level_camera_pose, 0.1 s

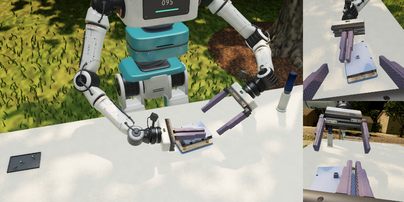R 194 760 807, 99 7 14, 13 5 -99, 8. L 237 725 846, -76 61 -22, -28 0 96, 128. Base. Camera 831, 0 60 80, 100 0 0
R549690452599507514513505401008 L559681462424561478472500596128 B500500500

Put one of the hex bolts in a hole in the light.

R549691452599507514513505401000
